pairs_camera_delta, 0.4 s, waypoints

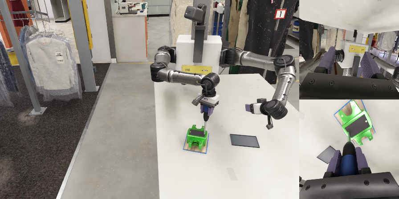R 301 62 1185, 3 86 51, -76 -31 57, 31. L 567 40 1231, -16 -4 99, -98 13 -15, 60. Base. Camera 878, -3 -86 -50

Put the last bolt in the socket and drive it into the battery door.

R: position x=+0 y=+1 z=+2 rotation rx=+0.1 ry=+0.1 rz=-0.1 grip=-31 | L: position x=-1 y=+0 z=+1 rotation rx=+0.0 ry=+0.1 rz=+0.1 | base forward=+0 left=+0 turn_left=+0.0
